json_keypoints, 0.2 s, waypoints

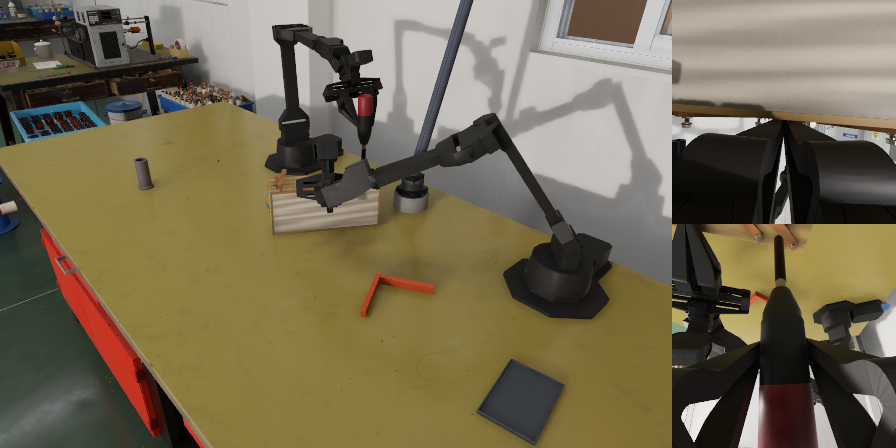R 182 -21 287, 20 72 -67, -96 27 1, 35. L 272 -65 135, -57 -76 -31, 80 -60 -1, 0. Camera 1002 781 664, -58 -64 -50, -74 67 1
{"right": {"points": [158.8, -107.3, 367.3, 208.9, -28.6, 286.8, 155.6, -13.6, 287.4]}, "left": {"points": [341.3, 25.5, 172.1, 280.4, -71.3, 134.5, 264.4, -59.3, 134.7]}}

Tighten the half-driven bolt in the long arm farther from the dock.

{"right": {"points": [167.8, -131.4, 367.4, 216.5, -53.7, 286.7, 173.3, -39.5, 287.1]}, "left": {"points": [341.1, 25.6, 172.2, 280.4, -71.3, 134.5, 264.4, -59.3, 134.7]}}
